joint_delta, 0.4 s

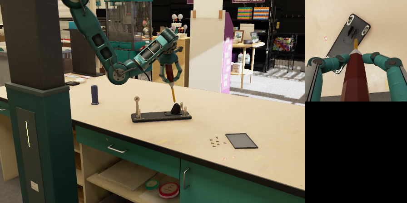R joints 37 20 109 54 -103 115, 493 -160 226, 29 5 -96, -62 -75 -23, 24, tips 0 -21 151, 18 11 151, -16 9 151. Torso joints 728. Base. Camera -717 -969 543, 76 58 -28, 60 -80 -1

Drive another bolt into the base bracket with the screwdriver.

R343585396348501666485t499525486i483476486m519478483 B500500500
